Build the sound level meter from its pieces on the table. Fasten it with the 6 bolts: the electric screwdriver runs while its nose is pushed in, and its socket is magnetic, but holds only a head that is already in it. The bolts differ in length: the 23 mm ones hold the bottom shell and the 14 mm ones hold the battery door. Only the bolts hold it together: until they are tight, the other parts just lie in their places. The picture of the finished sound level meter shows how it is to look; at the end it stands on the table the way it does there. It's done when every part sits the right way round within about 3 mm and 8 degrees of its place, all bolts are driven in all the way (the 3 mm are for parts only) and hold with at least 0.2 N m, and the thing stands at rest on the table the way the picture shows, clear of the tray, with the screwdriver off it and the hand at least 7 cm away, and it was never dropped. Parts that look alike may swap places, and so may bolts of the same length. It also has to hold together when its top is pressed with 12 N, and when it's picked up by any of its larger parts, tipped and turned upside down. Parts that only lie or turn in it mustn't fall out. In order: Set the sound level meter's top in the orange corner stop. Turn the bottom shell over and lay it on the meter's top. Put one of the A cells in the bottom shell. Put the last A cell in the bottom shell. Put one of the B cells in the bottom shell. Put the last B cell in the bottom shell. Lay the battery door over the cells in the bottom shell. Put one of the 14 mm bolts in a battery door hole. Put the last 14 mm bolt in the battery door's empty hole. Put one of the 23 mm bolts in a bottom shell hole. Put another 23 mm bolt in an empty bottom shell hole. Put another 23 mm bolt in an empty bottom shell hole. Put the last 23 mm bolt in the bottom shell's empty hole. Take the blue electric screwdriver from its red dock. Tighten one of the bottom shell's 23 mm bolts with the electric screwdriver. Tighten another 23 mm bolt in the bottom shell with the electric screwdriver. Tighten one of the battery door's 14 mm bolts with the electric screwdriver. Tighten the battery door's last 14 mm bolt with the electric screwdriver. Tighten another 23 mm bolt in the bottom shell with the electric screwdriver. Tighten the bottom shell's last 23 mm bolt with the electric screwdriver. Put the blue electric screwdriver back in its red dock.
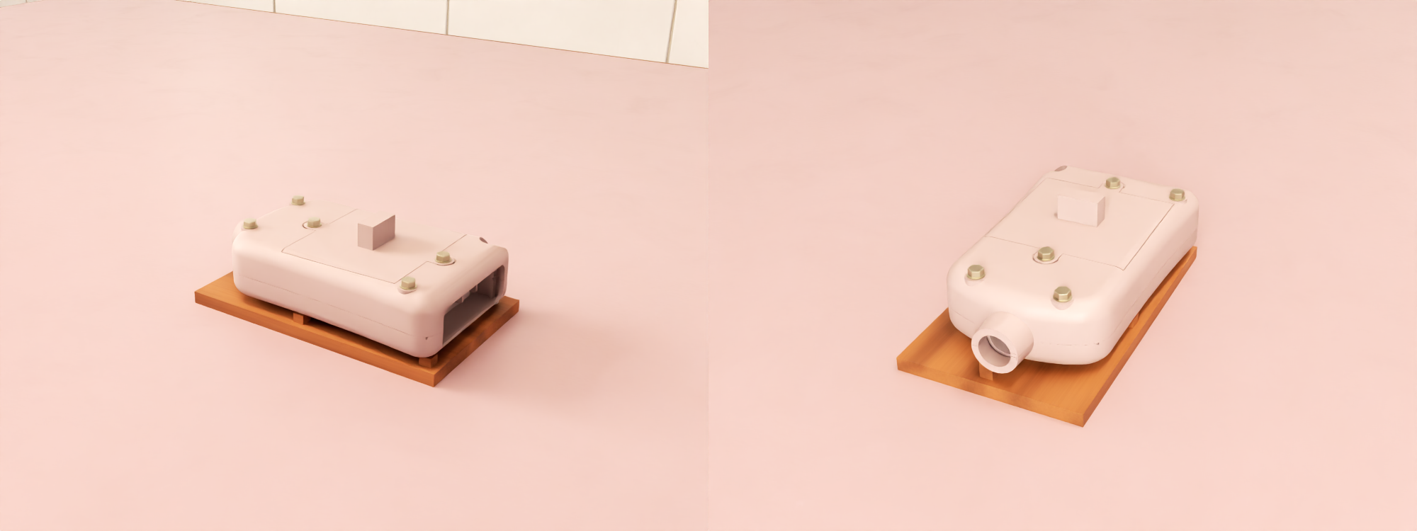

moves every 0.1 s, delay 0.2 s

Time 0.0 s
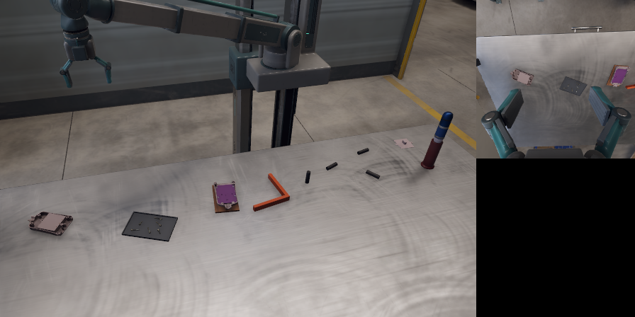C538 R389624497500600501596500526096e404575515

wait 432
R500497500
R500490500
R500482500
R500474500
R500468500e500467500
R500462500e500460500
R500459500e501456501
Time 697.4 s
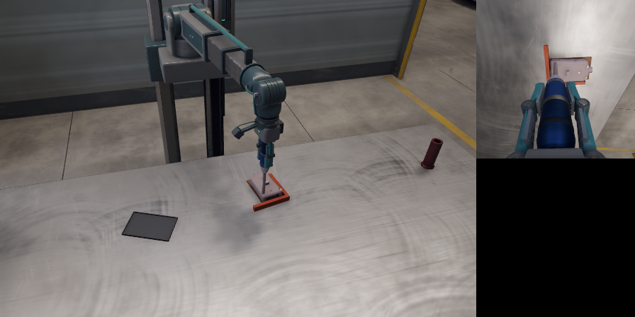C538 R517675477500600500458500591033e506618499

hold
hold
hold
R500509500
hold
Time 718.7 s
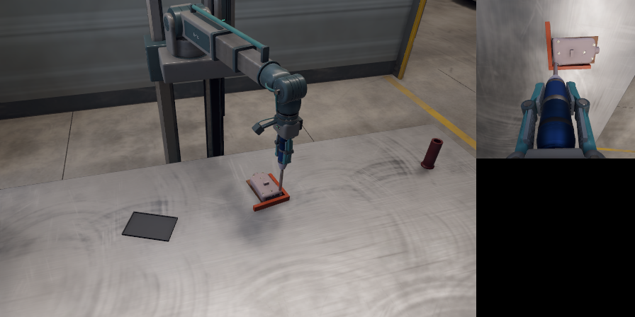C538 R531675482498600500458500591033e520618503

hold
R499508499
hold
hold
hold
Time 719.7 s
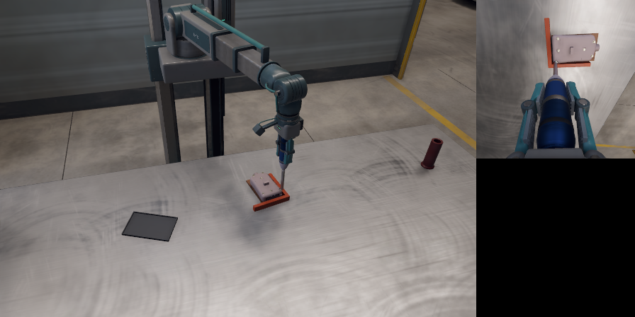C538 R532675482501600499458501591033e519618503

hold
hold
hold
hold
hold
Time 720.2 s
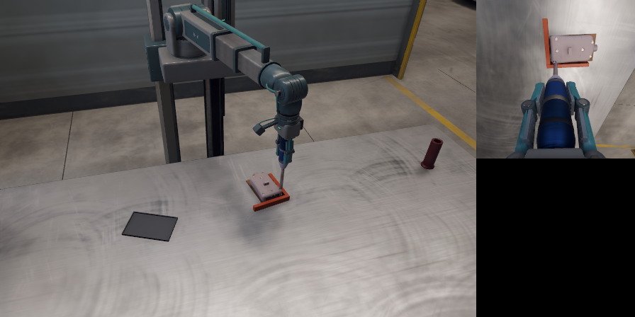C538 R532675482502600500458500591033e519618503

hold
hold
hold
hold
hold
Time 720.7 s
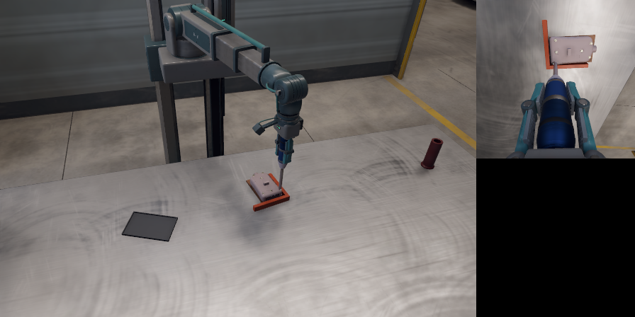C538 R532675482501600501458499591033e519618503

hold
hold
hold
hold
hold
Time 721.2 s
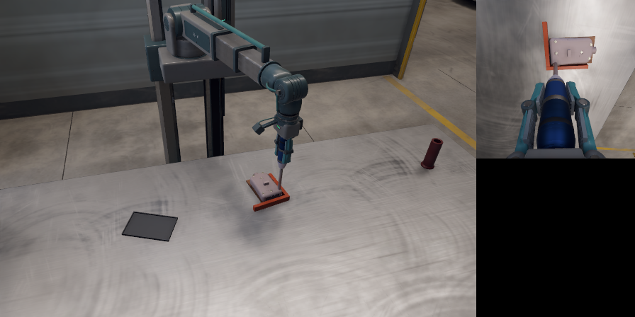C538 R532675483499600502458498591033e519618502

hold
hold
hold
hold
hold
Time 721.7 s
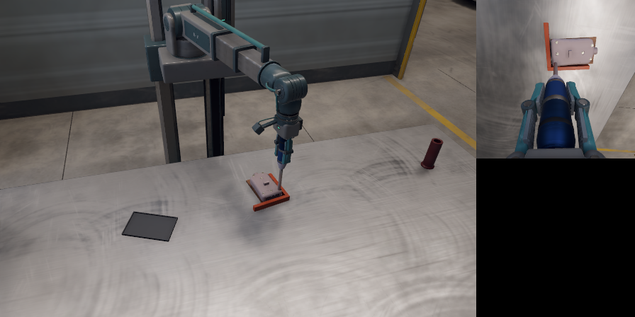C538 R531675483498600501458498591033e520618503

R499508499
hold
hold
hold
hold
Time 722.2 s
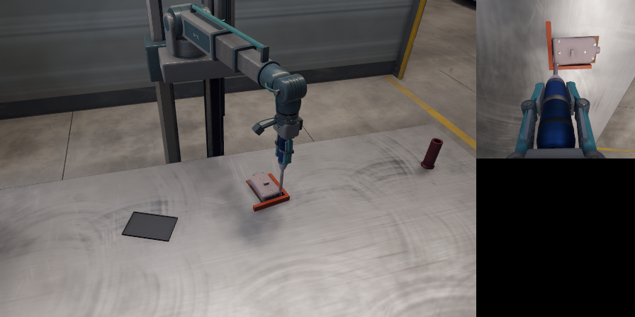C538 R531675482499600499458500591033e519618503

hold
hold
hold
hold
hold
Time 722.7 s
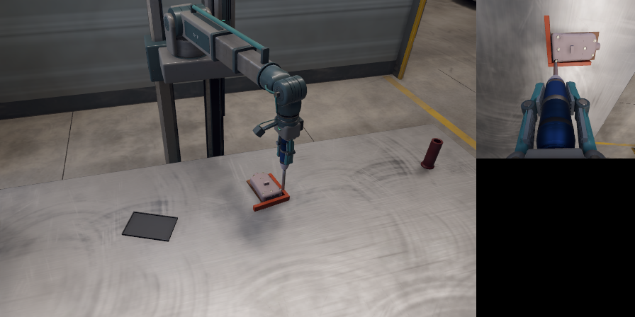C538 R532676482502600500458501591033e518619503

hold
hold
hold
hold
hold
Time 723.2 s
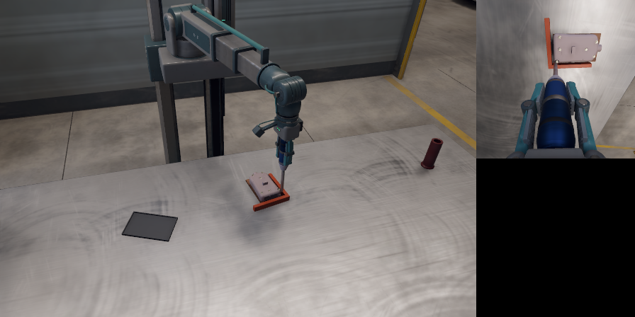C538 R532676482501600500458501591033e519619503

hold
hold
hold
hold
hold
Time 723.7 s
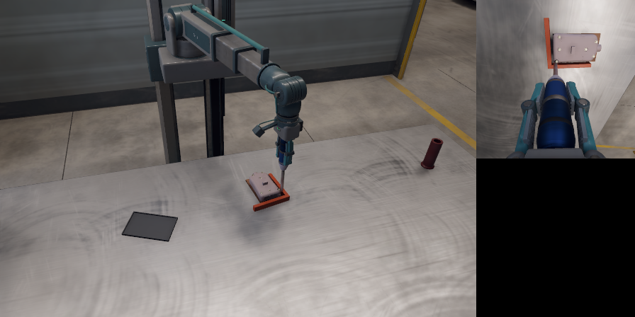C538 R532676482501600500458500591033e519619503

hold
hold
hold
hold
hold
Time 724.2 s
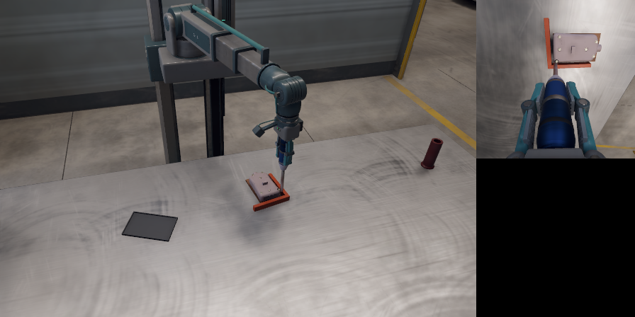C538 R532676482501600500458500591033e519619503

hold
hold
hold
hold
hold
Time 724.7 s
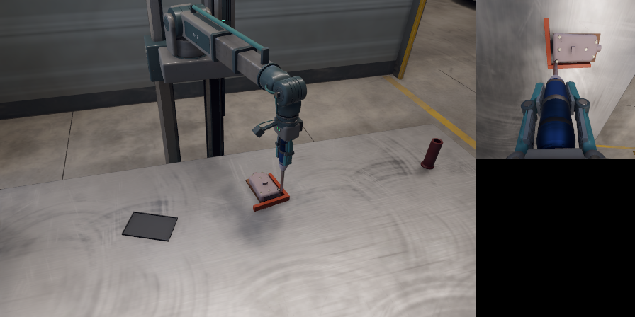C538 R532676482501600500458500591033e519619503

hold
hold
hold
hold
hold
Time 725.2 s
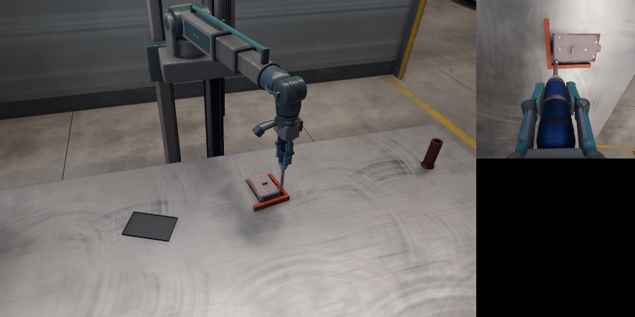C538 R532676482501600500458500591033e519619503

hold
hold
hold
hold
hold
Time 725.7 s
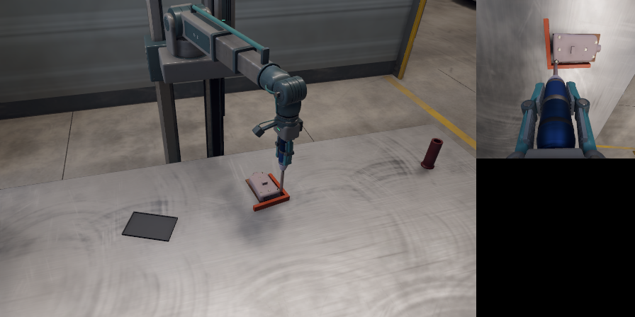C538 R532677482501600500458500591033e519619503

hold
R499499500
R499494500
R499490500
R500487500
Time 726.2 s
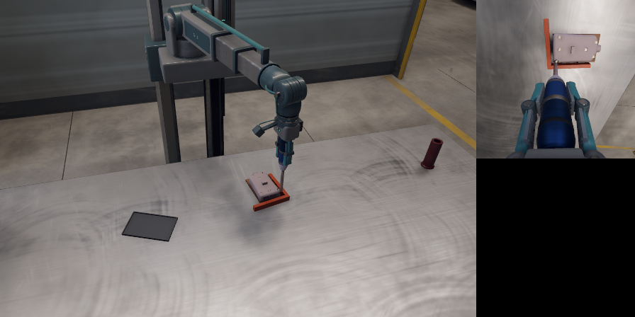C538 R532676482501600500458500591033e519619503

R500488500
hold
hold
hold
hold
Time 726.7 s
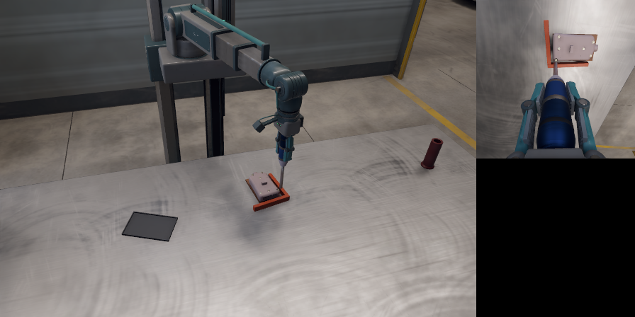C538 R532673482500600501458499591033e519616503

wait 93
R499500500
R496501500
R494502500500500501500
hold
hold
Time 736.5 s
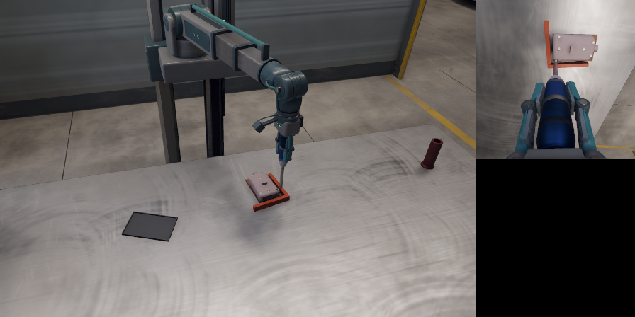C538 R531673482500600501458499591033e518616503

hold
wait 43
R500500500
R500502499
R500505499
R500505499
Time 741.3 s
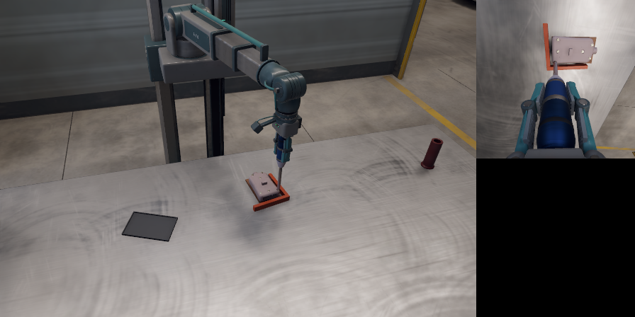C538 R530674482499600501458499591033e518617503

R500505500
R500506500
R500506500
R500506501500500500500
R500506501
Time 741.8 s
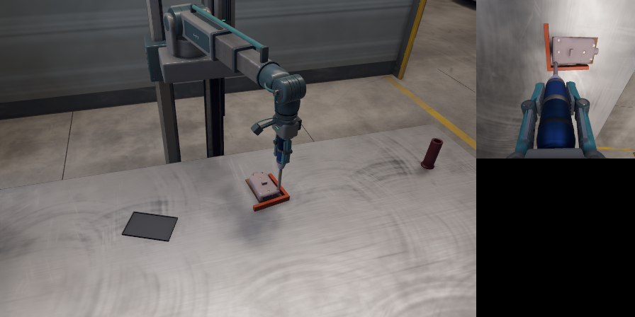C538 R530675482499600500458500591033e518618503

R501506500
R500507499
hold
R500508501
hold
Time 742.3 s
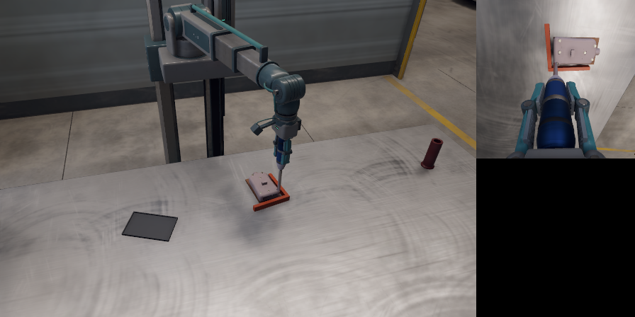C538 R530675482499600499458500591033e518618503

hold
hold
hold
R500508502
hold
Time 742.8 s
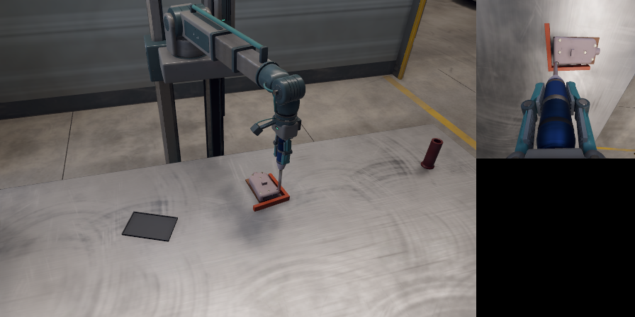C538 R530675482499600499458501591033e518618503

hold
hold
hold
hold
R500509502
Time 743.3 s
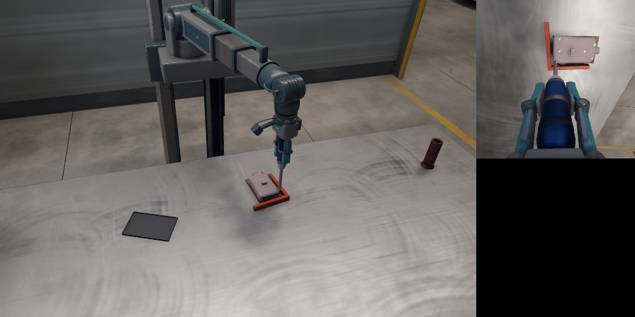C538 R530675481500600499458501591033e518618503

hold
hold
hold
hold
hold
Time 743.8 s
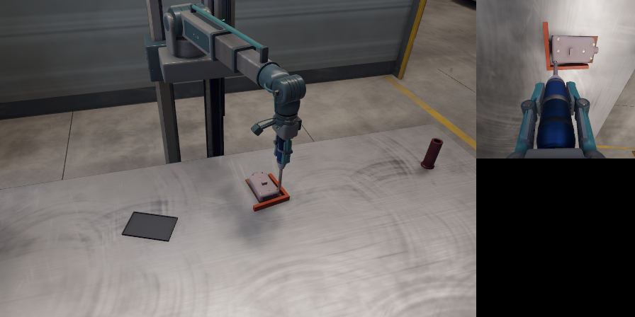C538 R531675482501600500458501591033e518618503

hold
hold
hold
R500506498
R499501500
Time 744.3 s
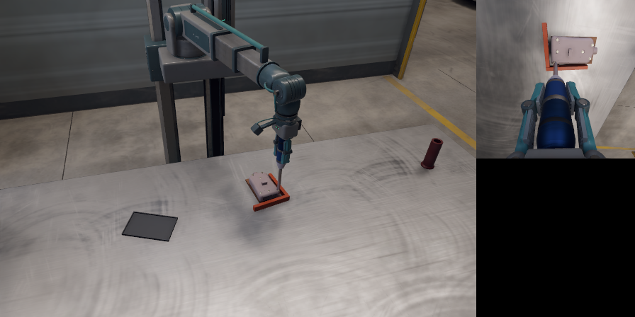C538 R531675482500600500458500591033e518618503

R499496502
R501491501
R501491500
hold
hold
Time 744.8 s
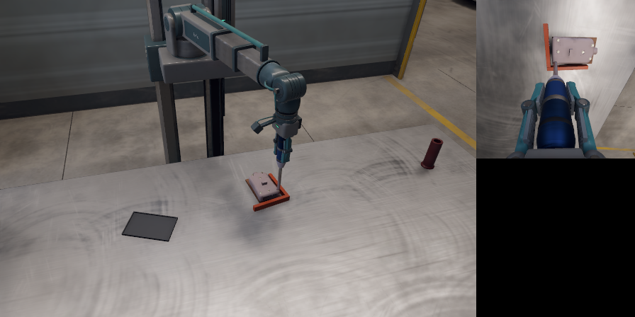C538 R530673482499600500458499591033e518616503

hold
R500499500
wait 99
R500500500
hold
R500499500
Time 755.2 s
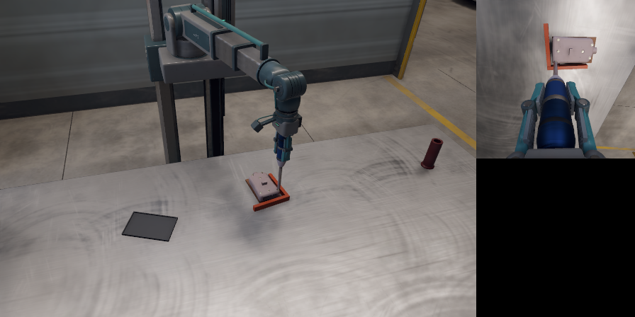C538 R530673482499600500458499591033e518616503

hold
hold
hold
R500500500
hold
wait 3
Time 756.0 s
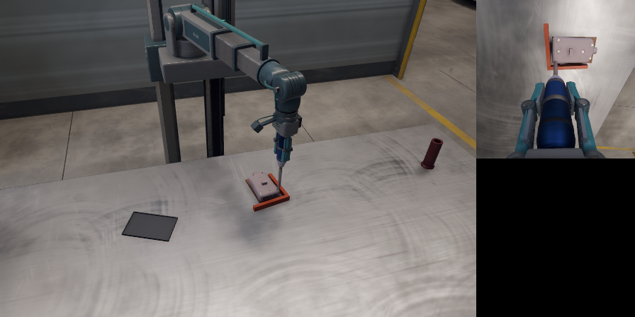C538 R530673482499600500458499591033e518616503

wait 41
R499500500
hold
R500501500
R500501500
hold
hold
R500500500
R500501501
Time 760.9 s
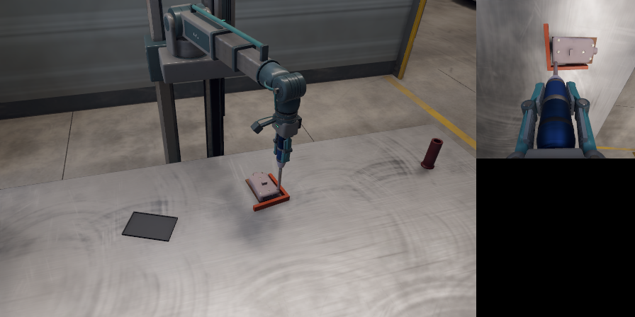C538 R530674482499600500458499591033e518617503

hold
R499501501
hold
R500500500
R500500500
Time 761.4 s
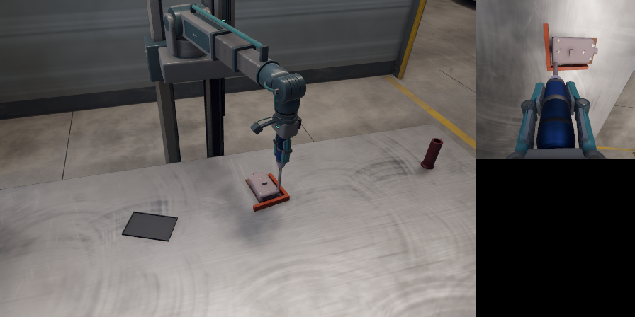C538 R530674482499600500458500591033e518617503

R500500500500500500500
hold
hold
hold
hold
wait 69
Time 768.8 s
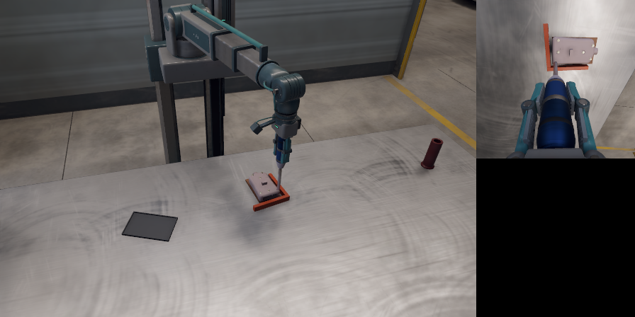C538 R530674482500600500458500591033e518617503

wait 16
R500501500
hold
hold
R500502500
hold
R500503500
hold
R500499500
hold
hold
hold
hold
hold
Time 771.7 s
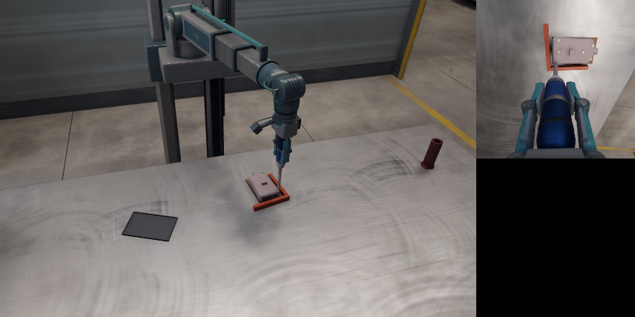C538 R530674482499600500458500591033e518617503

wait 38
R500500500500502500500
R501500500500506500500
R501501500500511500500
R501501500500514500500
R500501500500515500500
R500500500500515500500
R500501500500515500500
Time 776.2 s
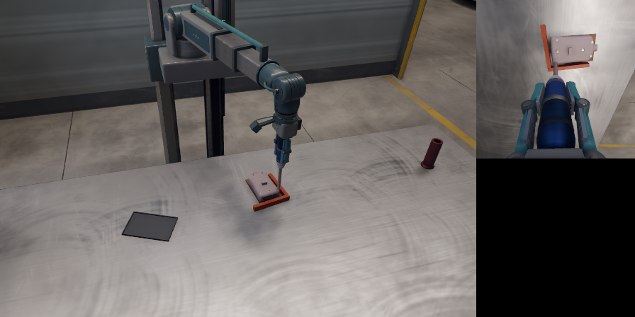C538 R530674482499600500470500595033e518617503

R500501500500516500500
R500500500500516500500
R500499500500516500500
R500499500500515500500
R500500500500515500500
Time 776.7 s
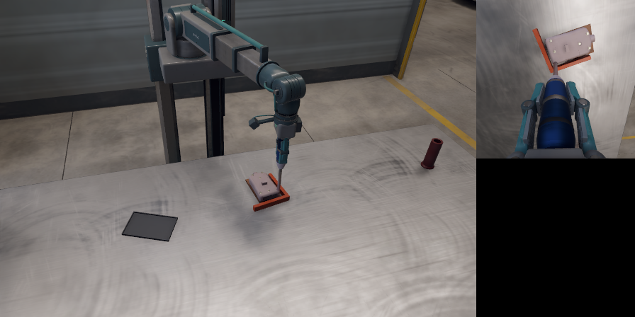C538 R530675482499600501493499600033e518618503

R500501500499514500500
hold
hold
R500501500500501500500
hold
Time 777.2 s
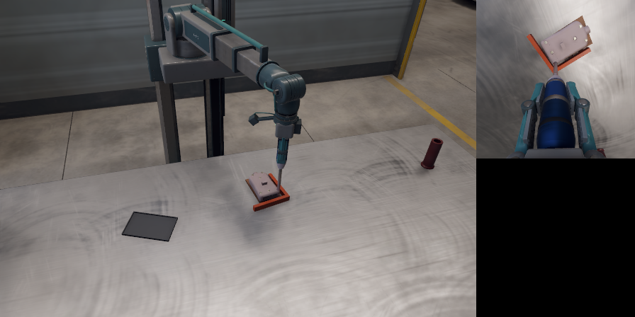C538 R530675482499600501512500599033e518618503

hold
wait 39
R500502500
R500505500
R500507500
R500507499
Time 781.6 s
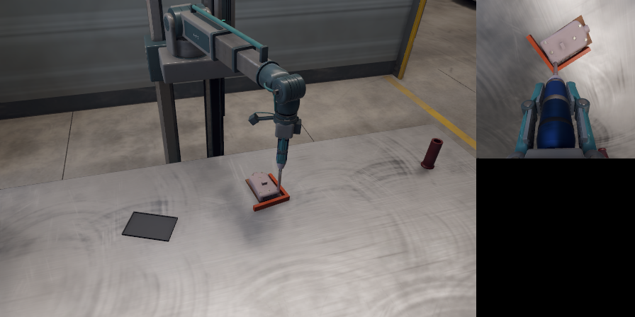C538 R530675482499600501512500599033e518618503

R500506499
R500507499
R500507500
R500508500
R500509500
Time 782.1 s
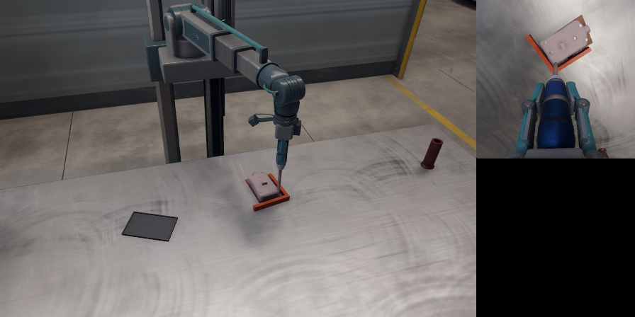C538 R530676482499600501512499599033e518619503

hold
R500509499500500500500
hold
hold
R501510499
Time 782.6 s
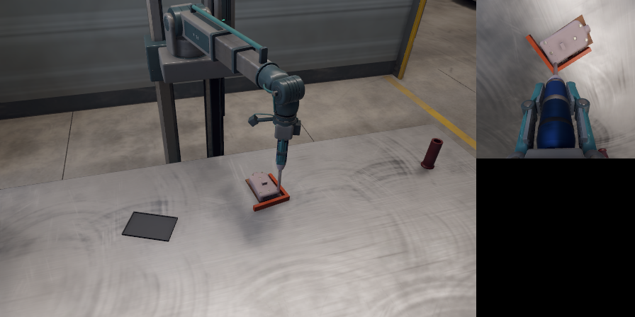C538 R530676482500600500512500599033e518619503

hold
hold
hold
hold
hold
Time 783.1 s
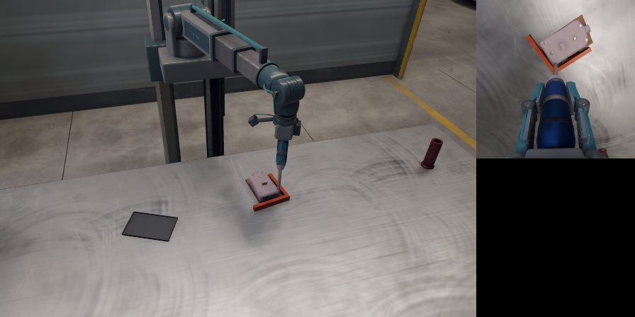C538 R530676482499600501512500599033e518619503

hold
hold
R500510499
hold
hold
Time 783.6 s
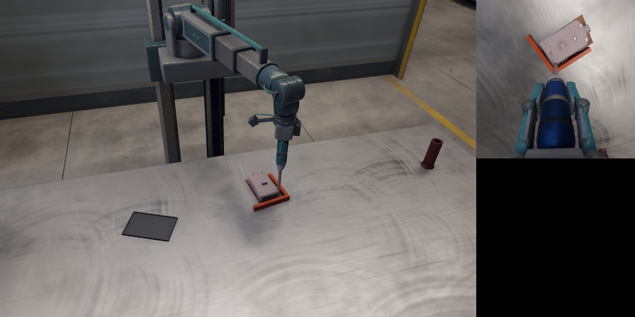C538 R530676482499600501512500599033e518619503

hold
hold
hold
hold
hold
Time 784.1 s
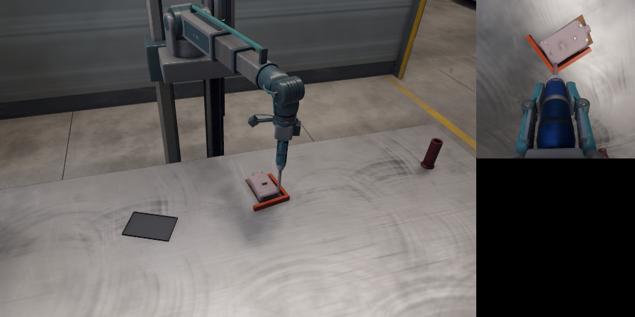C538 R530676482500600501512499599033e518619503

hold
hold
hold
hold
R501510500
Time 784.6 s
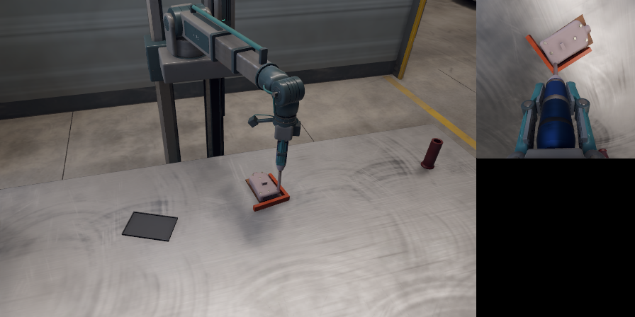C538 R530677482500600501512499599033e518620503

hold
hold
R500510499
hold
hold
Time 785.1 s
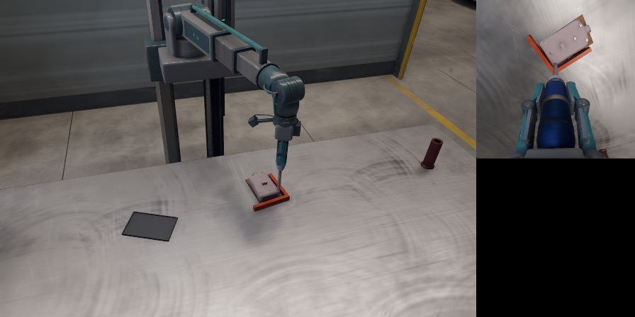C538 R530677482499600500512500599033e518620503

hold
hold
R501510499
hold
hold
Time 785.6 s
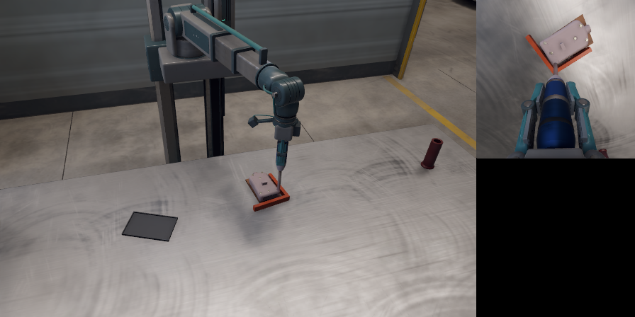C538 R530677482500600500512500599033e518620503

R500511499
hold
R500510499
hold
hold
hold
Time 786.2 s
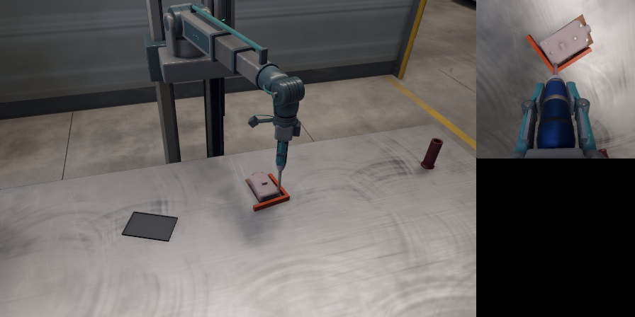C538 R530677482500600500512500599033e518620503

hold
R500511499
hold
hold
R500510499
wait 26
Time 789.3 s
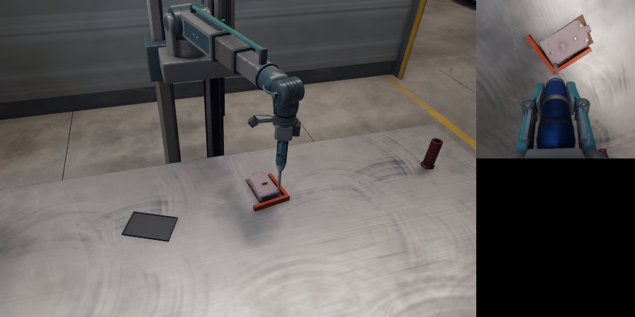C538 R530677482500600500512500599033e518620503

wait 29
R501508499
R501503499
R505501498501500505500
R513501497503500511500
R520502495504500517500
R521504495504500518500
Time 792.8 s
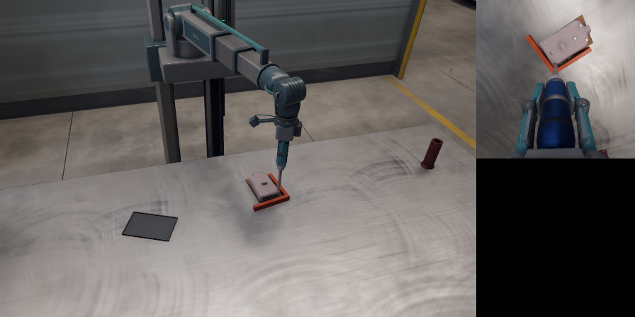C538 R532676481495600502512499599033e522619502

R519506495504500517500
R519507495504500516500
R521508495504500518500
R524511495505500520500
R522509495504500518500
